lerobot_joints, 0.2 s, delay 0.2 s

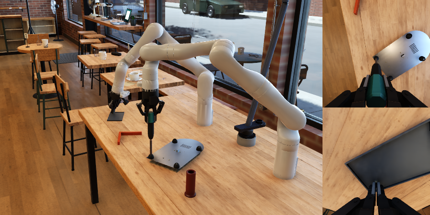R joints -42 49 -4 89 15 27 153, 518 -732 790, 16 -22 -96, 80 59 0, 2. L joints 26 50 -29 48 22 87 50, 558 -39 997, 0 0 -100, -99 13 0, 27. Camera 1146 1254 1576, -42 -84 -35, -90 44 0
{"right_j1.pos": -41.8, "right_j2.pos": 49.3, "right_j3.pos": -4.0, "right_j4.pos": 88.9, "right_j5.pos": 15.3, "right_j6.pos": 27.3, "right_j7.pos": 153.2, "right_grip.pos": 2, "left_j1.pos": 26.2, "left_j2.pos": 49.6, "left_j3.pos": -28.9, "left_j4.pos": 47.6, "left_j5.pos": 21.9, "left_j6.pos": 86.7, "left_j7.pos": 50.0, "left_grip.pos": 32}

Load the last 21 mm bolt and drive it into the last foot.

{"right_j1.pos": -41.8, "right_j2.pos": 49.5, "right_j3.pos": -3.9, "right_j4.pos": 89.0, "right_j5.pos": 15.3, "right_j6.pos": 27.2, "right_j7.pos": 153.2, "right_grip.pos": 0, "left_j1.pos": 26.1, "left_j2.pos": 49.8, "left_j3.pos": -28.9, "left_j4.pos": 48.2, "left_j5.pos": 21.9, "left_j6.pos": 86.0, "left_j7.pos": 50.0, "left_grip.pos": 20}
